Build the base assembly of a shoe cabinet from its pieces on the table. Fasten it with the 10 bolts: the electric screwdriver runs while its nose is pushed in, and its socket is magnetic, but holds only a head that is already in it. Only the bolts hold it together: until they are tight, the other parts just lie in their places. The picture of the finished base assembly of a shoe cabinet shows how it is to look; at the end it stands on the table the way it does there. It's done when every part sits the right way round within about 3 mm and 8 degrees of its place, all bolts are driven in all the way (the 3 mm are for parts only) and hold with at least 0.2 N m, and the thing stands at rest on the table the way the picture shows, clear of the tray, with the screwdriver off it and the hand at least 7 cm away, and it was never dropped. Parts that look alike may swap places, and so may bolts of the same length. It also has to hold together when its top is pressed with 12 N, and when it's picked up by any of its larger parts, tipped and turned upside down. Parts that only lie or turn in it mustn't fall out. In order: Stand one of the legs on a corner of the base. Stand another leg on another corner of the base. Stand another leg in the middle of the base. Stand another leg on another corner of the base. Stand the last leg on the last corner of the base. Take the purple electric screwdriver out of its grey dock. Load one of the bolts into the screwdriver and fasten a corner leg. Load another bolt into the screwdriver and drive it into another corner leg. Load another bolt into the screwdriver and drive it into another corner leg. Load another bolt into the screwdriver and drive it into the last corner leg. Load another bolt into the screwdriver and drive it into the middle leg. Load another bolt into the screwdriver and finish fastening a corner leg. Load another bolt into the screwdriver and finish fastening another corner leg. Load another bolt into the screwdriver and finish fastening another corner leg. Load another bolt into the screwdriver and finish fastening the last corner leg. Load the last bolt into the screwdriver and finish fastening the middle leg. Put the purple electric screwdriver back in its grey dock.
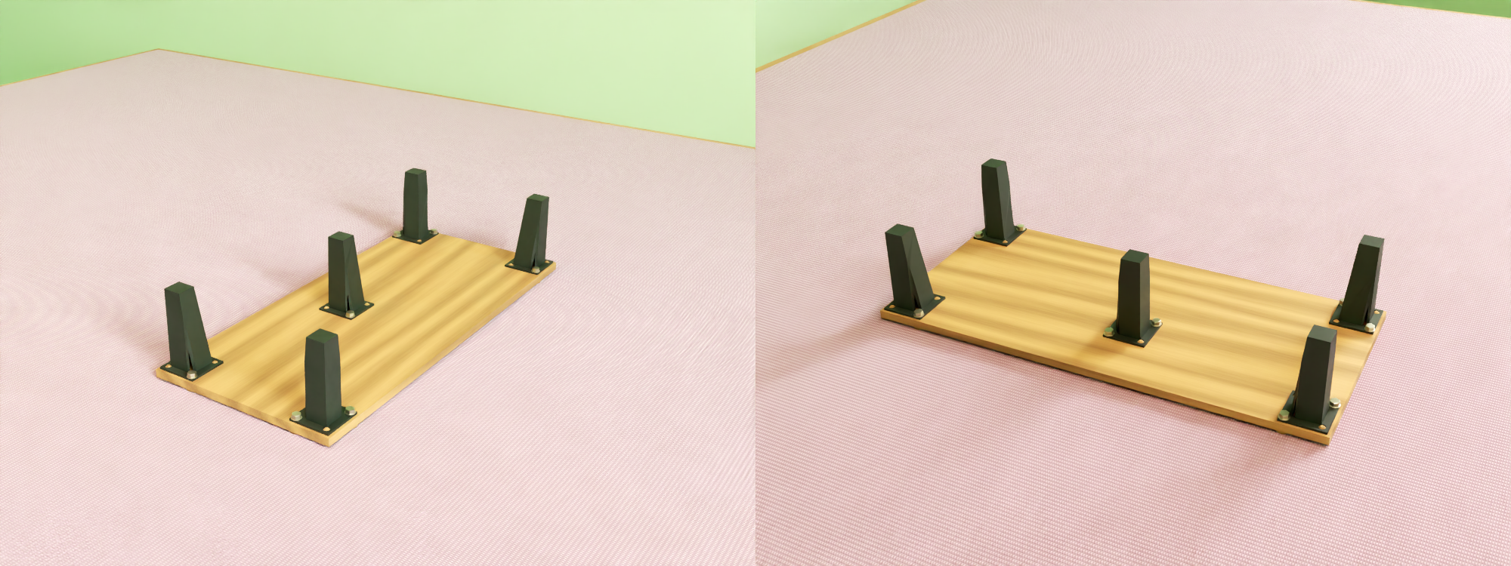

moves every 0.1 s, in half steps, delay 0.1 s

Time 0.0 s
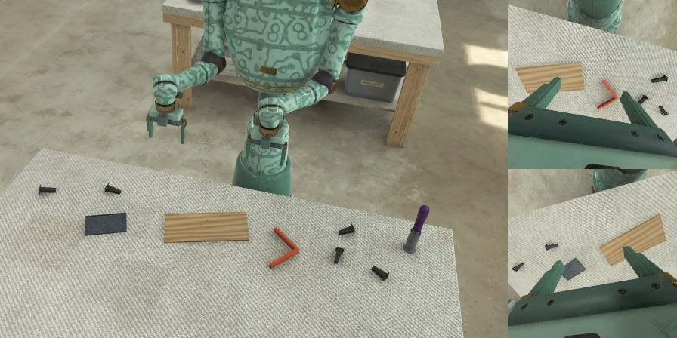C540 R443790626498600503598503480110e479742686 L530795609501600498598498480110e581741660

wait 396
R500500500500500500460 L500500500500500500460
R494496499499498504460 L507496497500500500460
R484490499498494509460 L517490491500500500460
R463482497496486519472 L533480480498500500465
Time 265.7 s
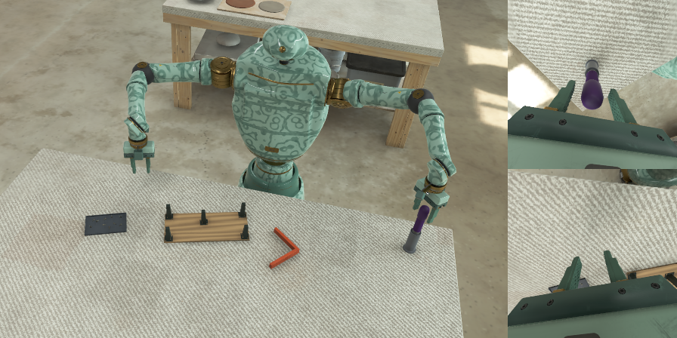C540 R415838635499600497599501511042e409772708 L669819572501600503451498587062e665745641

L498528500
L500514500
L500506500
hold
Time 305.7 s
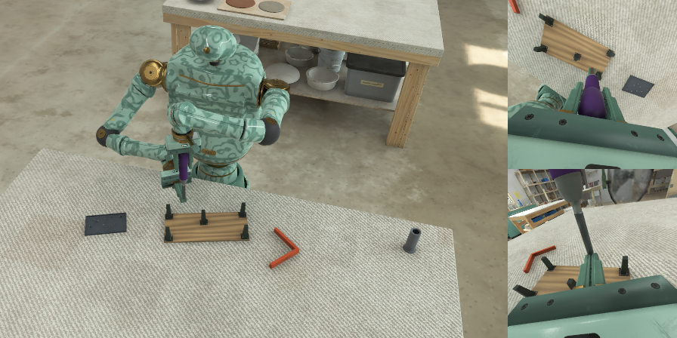C540 R459828586540521411409499459001e376823670 L460789587497600502406498467035e528756600

hold
hold
hold
hold
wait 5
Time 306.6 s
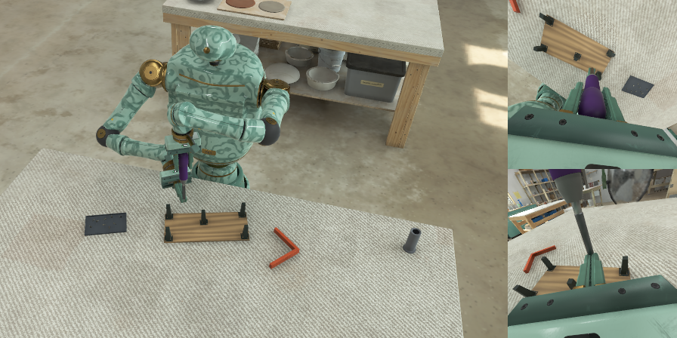C540 R459828586540521411409499459001e376823670 L459789587497600501406498466035e528756600

hold
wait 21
R500500500500500500514
R500500502500500500508
hold
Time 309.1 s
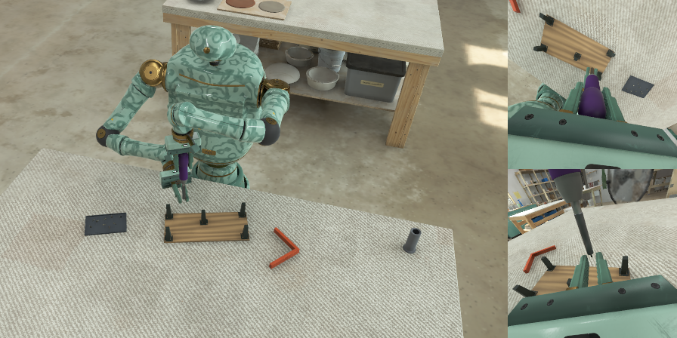C540 R459828586540521411409499459009e376823670 L460789587497600502406498466035e528756600

hold
hold
L500496500
hold
R500498502
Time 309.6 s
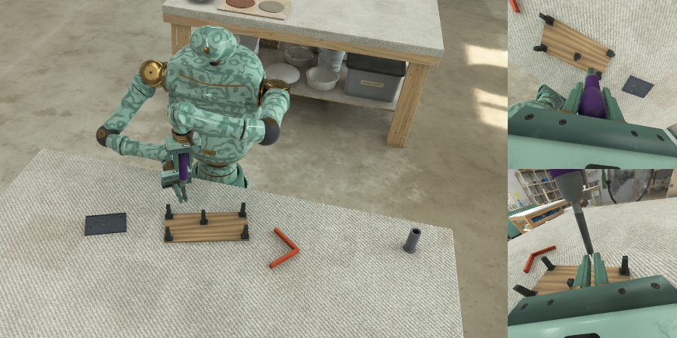C540 R459828586540521411409499459007e376823670 L459789587497600502406498466035e528756600

R499498506
R496500513 L500494502
R493504520502502500500 L500490502
R497516519508508500500 L508488499500502500500
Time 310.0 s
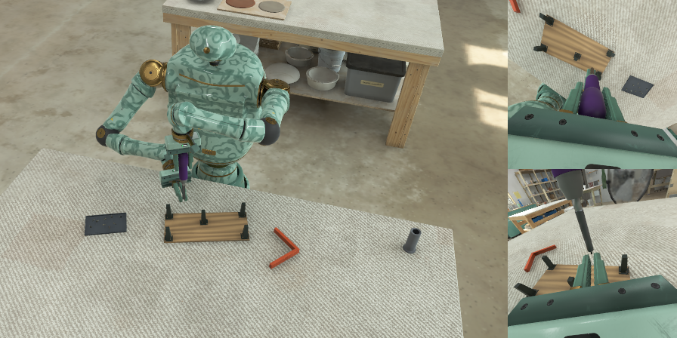C540 R458828588539521411409500460007e375823672 L459788587497600502406498466035e528755600

R504530511513516504493 L517488495
R518546497519526505500 L537494489500504500500
R528562485525534505500 L556504483500506500500
R533570480527536505500 L571516479500510500500
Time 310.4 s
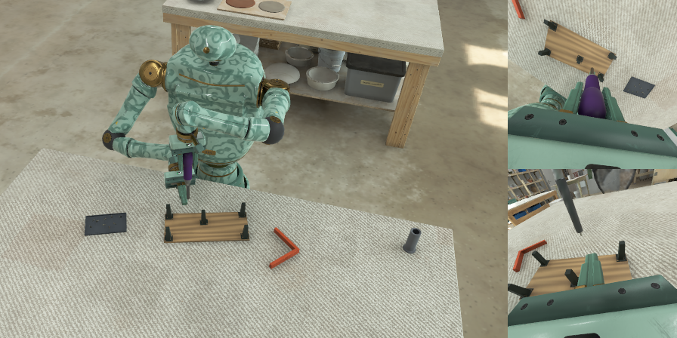C540 R461838588523535409403502476000e386830669 L467788584497600502405498469035e535755600

R530570478527536505500 L583524476500510500500
R523562483523532504500e583514474 L587526476500510500500
R518552488515524503500 L589526475500512500500
R511540492509514502500 L591528475500512498500
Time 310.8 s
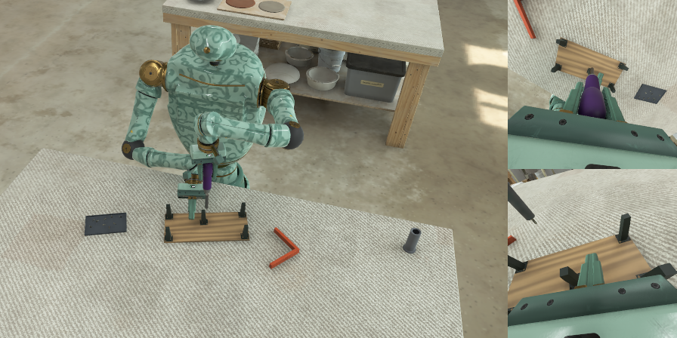C540 R466852584501549413400501499000e404834665 L485794579497600501403497478035e552759600

R503532495 L591530475500510498500
R499520496 L585528476500510500500
R500512498 L581528477500510500500
R500506498 L568532481500508498500
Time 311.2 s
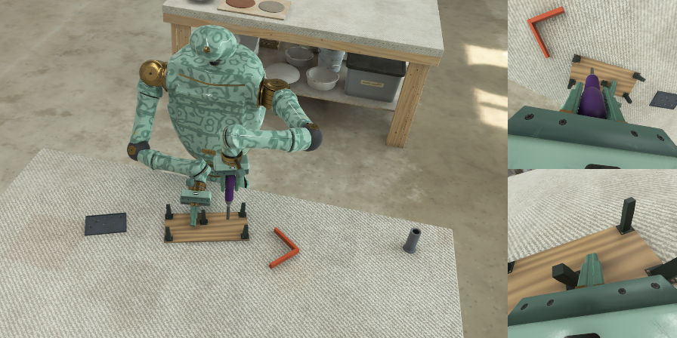C540 R467856583499550414400500501000e406835665 L504801573497600501401498486035e568762604

L551538488500506498500
R496508501 L531544494
L516550499500502500500
L506548501
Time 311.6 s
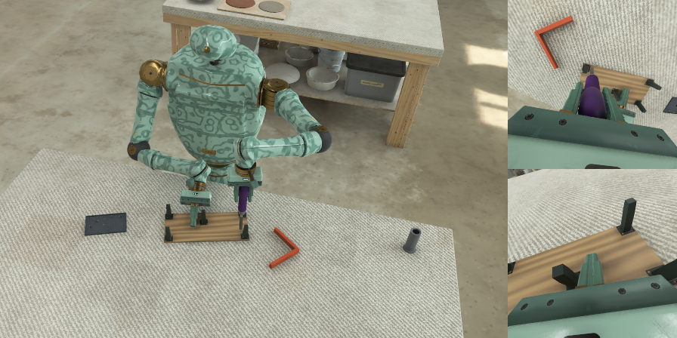C540 R467856583499550413400500501000e406835665 L512811571498600501401498489035e574767607

R498508500 L502540502
L502528502
L503518504
L500506502
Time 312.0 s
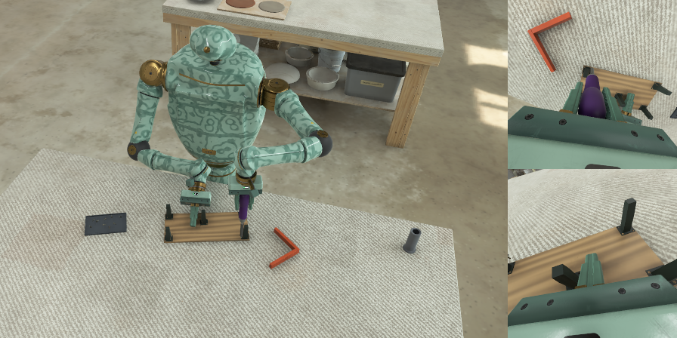C540 R467856582499550413400500501000e406835665 L512818572498600501401498489035e575771607

hold
L498498500
hold
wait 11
L503500504
